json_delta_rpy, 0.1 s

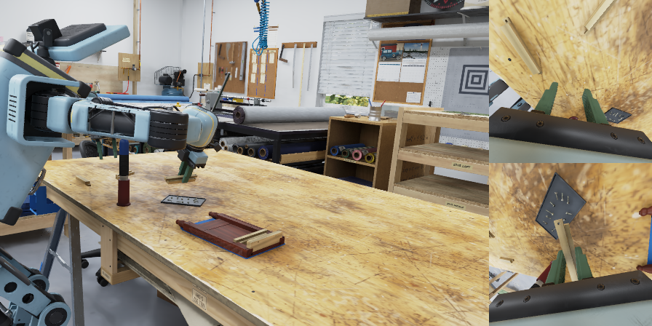R 491 -259 118, -5 41 -91, 3 -91 -41, 18. L 422 187 118, 1 -26 -96, 84 -52 15, 46. Base. Camera -291 -1409 447, 67 72 -19, 74 -67 6

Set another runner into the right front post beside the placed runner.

{"right": {"position": {"x": -0.9, "y": -22.2, "z": -3.2}, "rotation": {"roll": -1.9, "pitch": -0.1, "yaw": 0.3}, "grip": 0.00}, "left": {"position": {"x": -10.0, "y": 11.7, "z": -5.9}, "rotation": {"roll": 2.4, "pitch": 0.9, "yaw": 4.4}}}
